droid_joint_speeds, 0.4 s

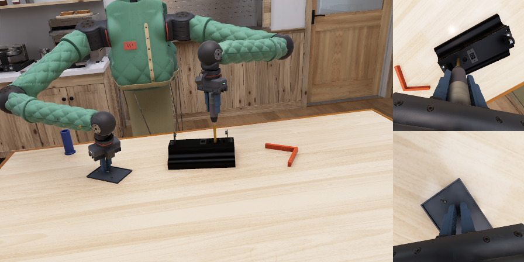R joints 65 36 -81 97 75 -100 -157, 738 -155 19, -21 -16 -97, -60 80 0, 10. L joints 73 53 -71 109 -99 98 3, 744 280 213, 0 0 -100, -77 -64 0, 31. Torso joints 666. Base. Camera 1909 113 635, -92 8 -39, 12 99 -8

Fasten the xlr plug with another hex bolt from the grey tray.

[0.00, -0.01, 0.00, -0.01, 0.00, 0.00, 0.00, 0.91, 0.00, 0.00, 0.00, 0.00, 0.00, 0.00, 0.00, 0.81, 0.000, 0.000, 0.000, 0.000]
